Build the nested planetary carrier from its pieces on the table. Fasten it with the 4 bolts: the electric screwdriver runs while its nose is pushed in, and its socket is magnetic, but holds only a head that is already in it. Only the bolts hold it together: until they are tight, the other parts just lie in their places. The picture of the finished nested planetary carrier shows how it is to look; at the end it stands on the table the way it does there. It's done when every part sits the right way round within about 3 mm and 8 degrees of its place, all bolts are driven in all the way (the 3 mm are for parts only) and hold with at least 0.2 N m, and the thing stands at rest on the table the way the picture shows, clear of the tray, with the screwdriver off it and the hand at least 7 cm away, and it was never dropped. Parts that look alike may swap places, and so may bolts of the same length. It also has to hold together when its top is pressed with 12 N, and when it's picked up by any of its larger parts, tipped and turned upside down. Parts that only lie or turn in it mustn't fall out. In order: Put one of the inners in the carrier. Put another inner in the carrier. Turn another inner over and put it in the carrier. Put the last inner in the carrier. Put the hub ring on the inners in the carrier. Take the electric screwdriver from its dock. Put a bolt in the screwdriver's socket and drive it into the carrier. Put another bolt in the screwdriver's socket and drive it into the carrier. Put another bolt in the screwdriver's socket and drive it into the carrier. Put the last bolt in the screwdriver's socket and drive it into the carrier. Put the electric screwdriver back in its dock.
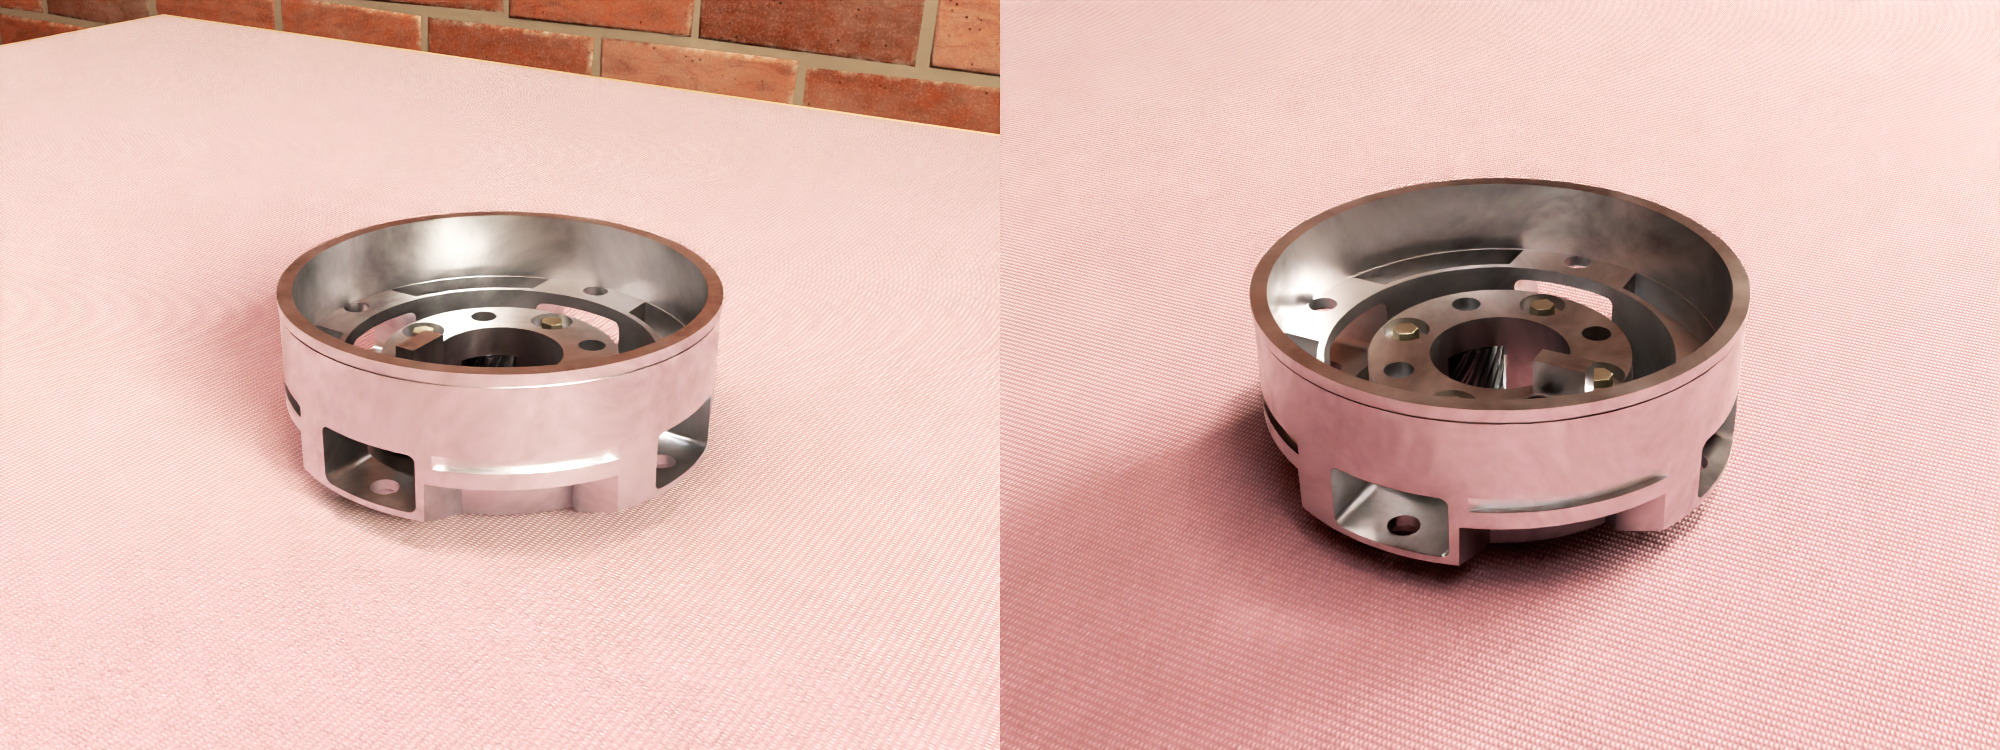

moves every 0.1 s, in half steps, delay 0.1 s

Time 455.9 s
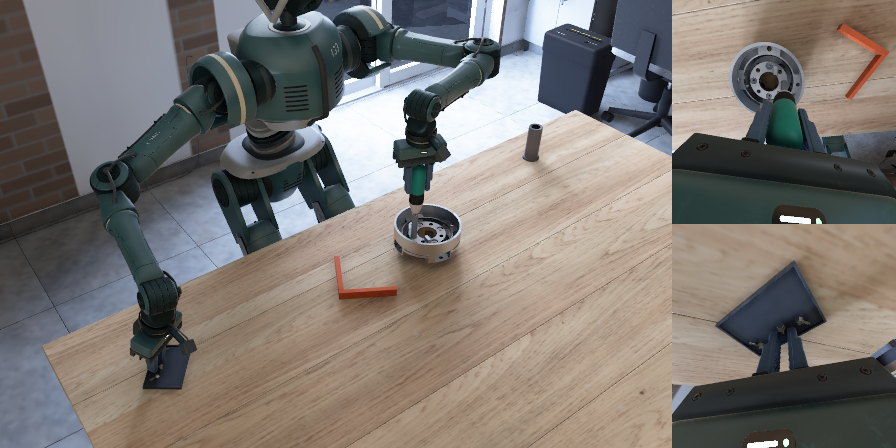C538 R403785494480597511460502409012e383714555 L544740589501600500403501476034e585689649

hold
R500502500
hold
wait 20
R502498500 L500512500
R502492500 L500508500
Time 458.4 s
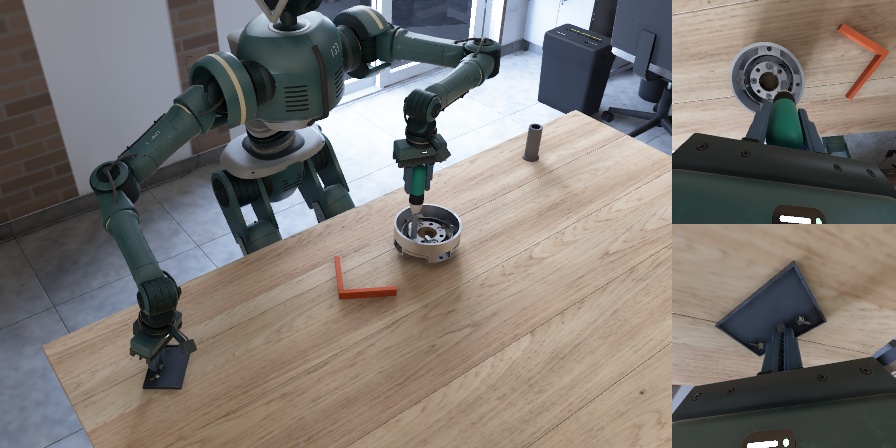C538 R403785494480597510460502409004e383714555 L544740589501600500403501476034e585689649

R505482503502498500500 L500496500
R512474508502498498500 L500480500
R525468519501496494500 L498464502498500502500
R536464531502494491500 L500444502497500507500
R551462542503490487500 L501438504495500513500
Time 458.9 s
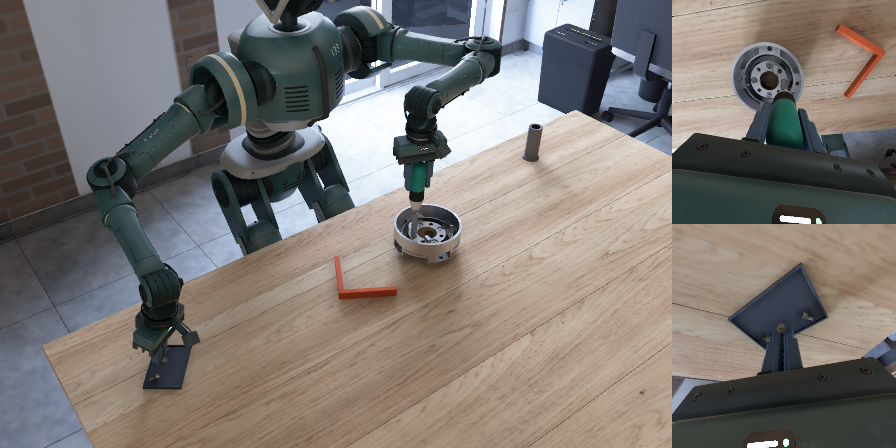C538 R407779497482598511462503408004e380709556 L544735589500600500403500476034e586687650

R563464551504488483500 L500444502494500520500
R573464559504486481500 L498454502492500527500
R578468562504486481500 L500464502491500533500
R582474563504486481500 L503472503490500537500
R583482565501486479500 L499474504490500535500
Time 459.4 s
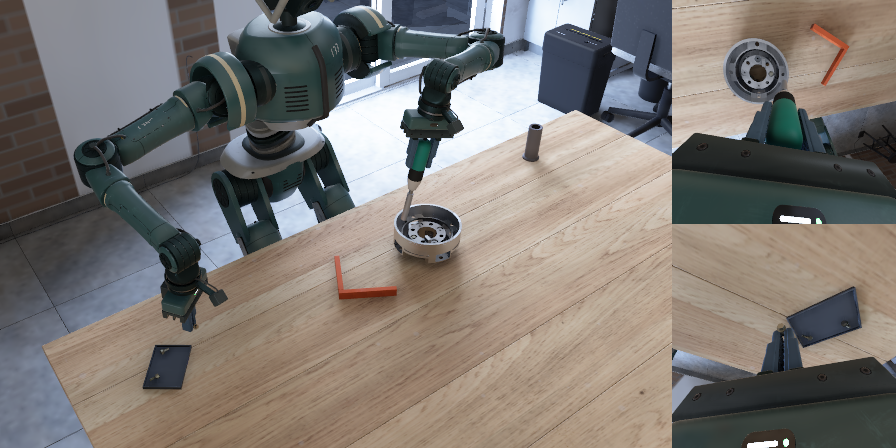C538 R425770511496599512474510404004e376700558 L544723590477597493406476477034e590688658

R583486565501486479500 L496476501493500530500
R585488567501486479500 L498480500494500526500
R587494566501486479500 L500488502494500520500
R586498571499486480500 L501492504497498513500
R584498571499486480500 L498492502
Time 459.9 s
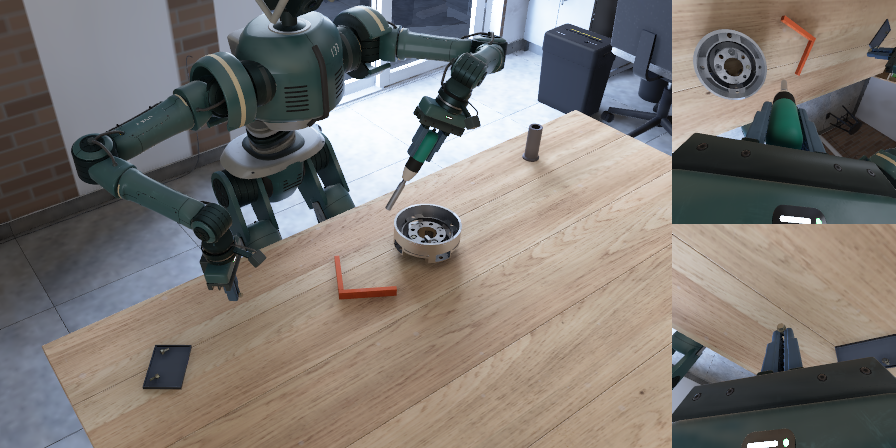C538 R447767529512598513489514402004e376701558 L544718591454588487414453480034e592693664

R583496569499484480500 L500496498500500502500
R585496567499484480500
R587494568499486478500
R585494567497488478500
R585494569497486478500
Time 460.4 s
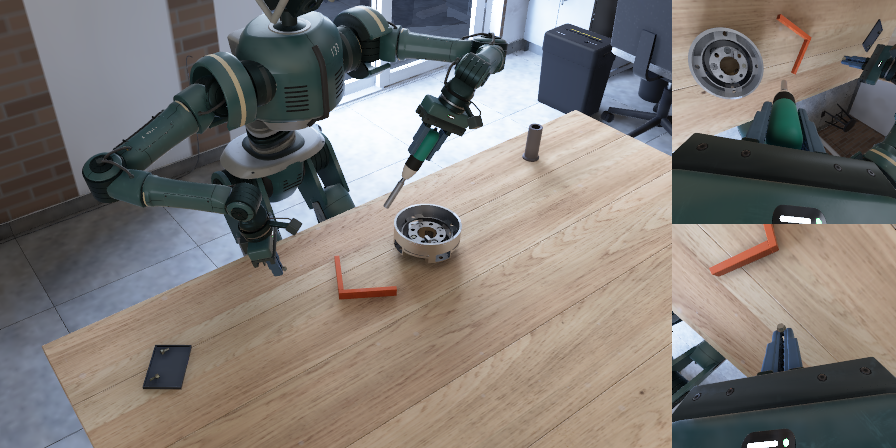C538 R468766546526595515504514401004e380711557 L544718590453587487415451479034e592693664

R585496569496486480500
R583498569496486480500
R585498569495486479500 L500498502498500500500
R585496569495488479500
R582494563496490480500 L500498502
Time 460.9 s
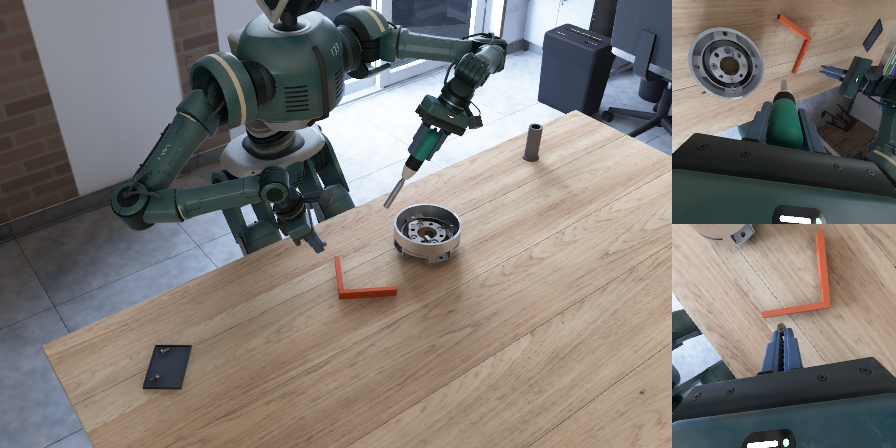C538 R493765566543589515520507402004e397732555 L544718591453587486415451480034e592693664

R578496556496490484500
R572496545497492488500
R568496538498494490500
R555498526
R545500516
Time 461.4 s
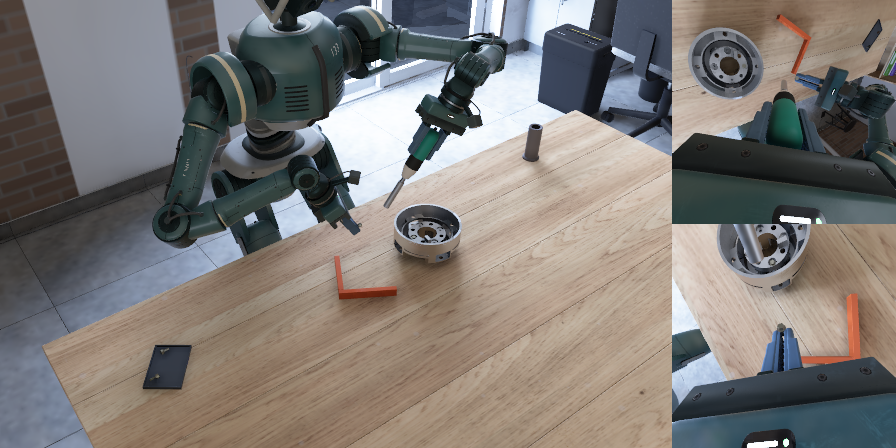C538 R511764578552584516527502404004e412742556 L544718591453587486415451480034e592693664

R529500510
R518500506
R509500502
hold
hold
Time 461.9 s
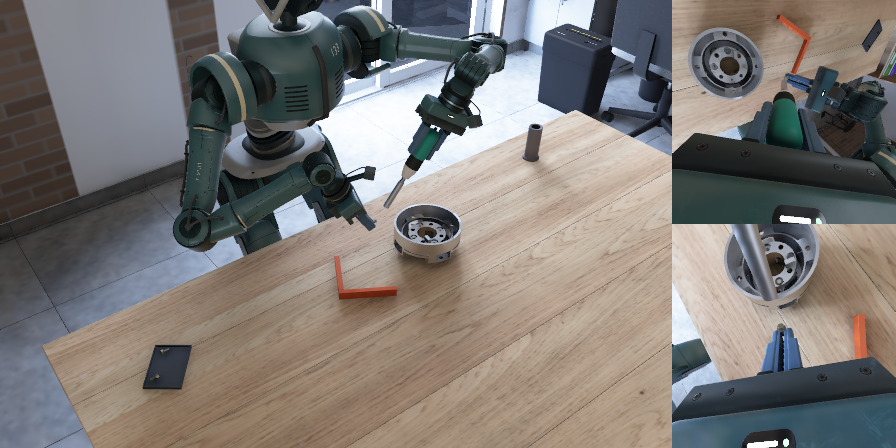C538 R518764581553583516527502404004e421745556 L544718591453587486415451480034e592693664

hold
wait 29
L498502500
L491510498
L485520495
L478528493
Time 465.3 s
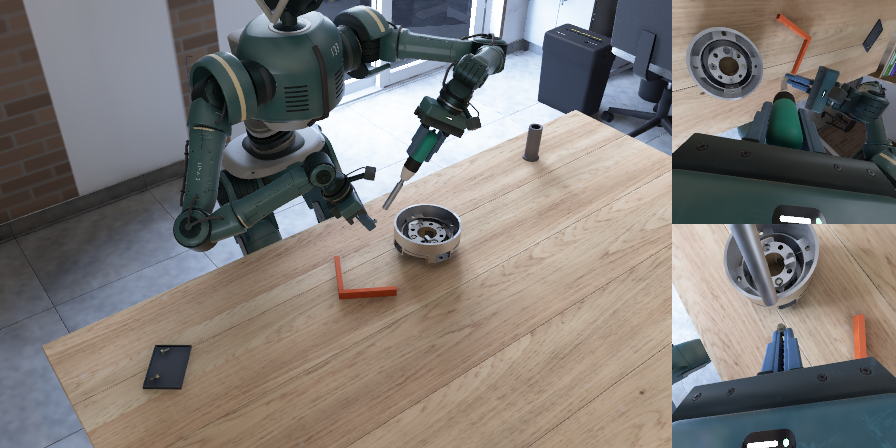C538 R518764581553583516527502404004e421745556 L543720590453587486415451479034e592694664

L476528493
L483522496
L489514498
R498498500 L496508499
L498502498
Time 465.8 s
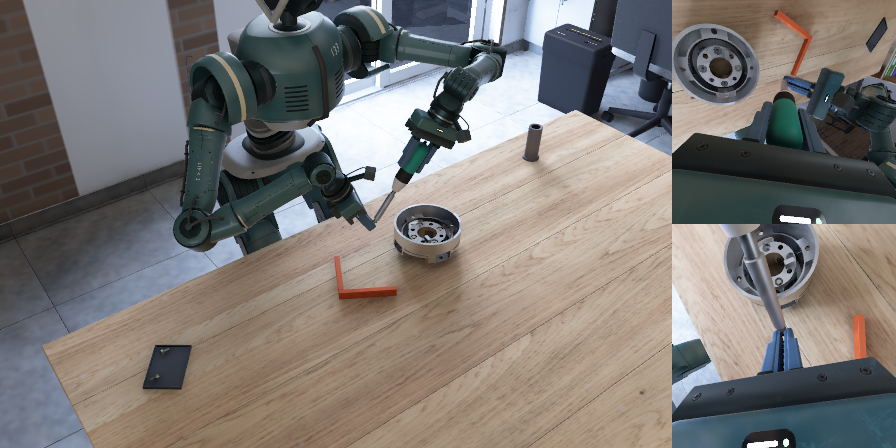C538 R518764581553583516527502404004e421745556 L539726589453587486415451480034e591697662

R500498500
R500498500500498498500 L500500500
hold
hold
hold
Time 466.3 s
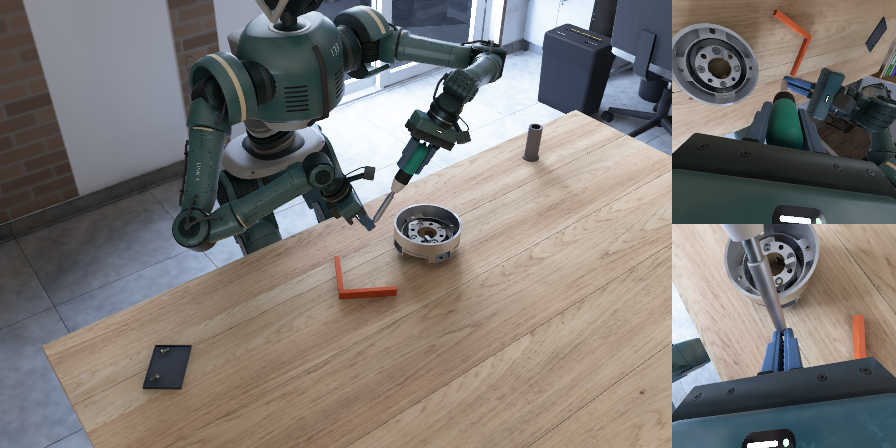C538 R518764581553583517528501404004e420745556 L539726589453587486415451480034e591697662

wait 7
L500500502
L500502500498506498500
L500502502491516496500
L500502500480536492500
L500500498467562489500
L500500498456580485500
